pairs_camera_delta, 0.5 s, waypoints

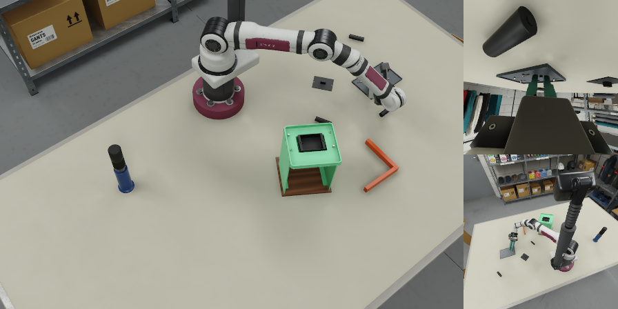R 471 -232 1767, 0 -29 96, -100 -1 0, 12. Camera 2135, 0 -54 -84

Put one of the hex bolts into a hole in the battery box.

position x=+0 y=+0 z=-2 grip=-12
